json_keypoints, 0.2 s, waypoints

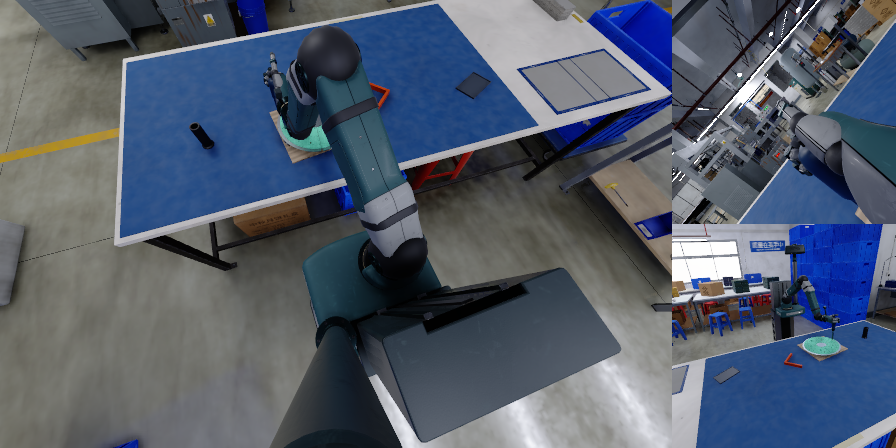R 747 165 228, 67 74 7, 74 -67 -3, 0, tips 65 95 80, 22 45 78, 5 45 78. Base. Camera -7 155 733, 34 -12 -93, -33 -95 0
{"arm": {"points": [666.9, 76.4, 220.1, 739.7, 172.0, 228.4, 754.6, 158.6, 227.9], "thumb": [65.2, 95.3, 79.5], "index": [21.9, 44.9, 77.6], "middle": [4.6, 44.6, 78.1]}, "base": [0.0, 0.0, 0.000]}

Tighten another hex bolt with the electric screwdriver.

{"arm": {"points": [666.5, 75.7, 228.5, 739.5, 171.2, 236.2, 754.3, 157.8, 235.6], "thumb": [63.5, 95.8, 79.6], "index": [22.2, 44.2, 71.9], "middle": [4.8, 45.2, 72.6]}}
